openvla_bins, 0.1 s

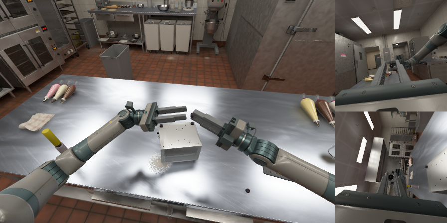R 109 15 564, -82 -48 32, -14 70 70, 18. L 61 5 561, 95 -11 -30, -15 68 -71, 34. Camera 752, 0 -72 -69

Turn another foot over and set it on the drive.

128 128 128 128 128 128 19 130 128 128 128 128 128 68
